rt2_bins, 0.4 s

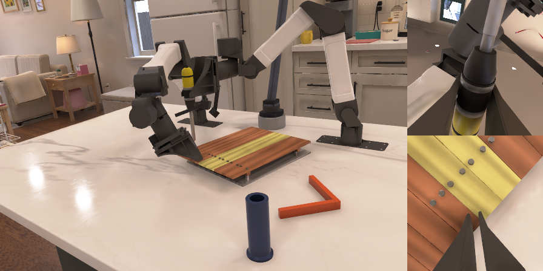R 447 12 54, -13 41 -90, 76 63 18, 9. L 385 -56 208, 99 -15 1, 15 99 -1, 31. Camera 1110 585 411, -73 -60 -32, -61 79 -10

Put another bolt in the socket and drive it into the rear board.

0 128 128 128 128 128 128 223 129 129 128 127 128 129 165
